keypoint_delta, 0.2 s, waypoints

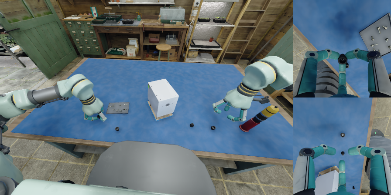R 380 418 284, 1 100 0, -66 1 -75, 34, tips 0 -26 133, 22 12 133, -22 12 132. L -264 500 310, 0 100 0, 8 0 100, 17, tips 0 18 132, 14 -8 132, -14 -7 132. Base. Head 5 47. Camera 574, 0 73 68, 100 0 0

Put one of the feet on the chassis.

R511564497500501509501501496t500500500i500500500m501501500 L551464530497500485501500514t500497498i495502498m504502498 B500500500
